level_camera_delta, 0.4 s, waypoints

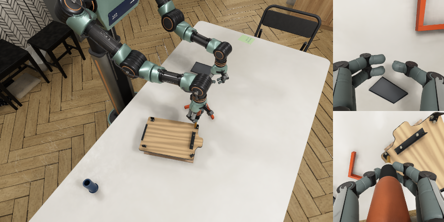R 99 895 563, 0 100 2, -74 1 -67, 18, tips 0 -20 145, 12 15 146, -12 16 146. L 240 986 850, 0 100 0, -98 0 -18, 11, tips 0 15 130, 12 -13 131, -12 -13 131. Base. Camera 1088, -4 83 56, 100 5 0

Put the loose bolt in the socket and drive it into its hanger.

R500506500500500500486t500531484i500474486m500474486 L500500500500500500499t500499500i500500500m500501500 B500500500
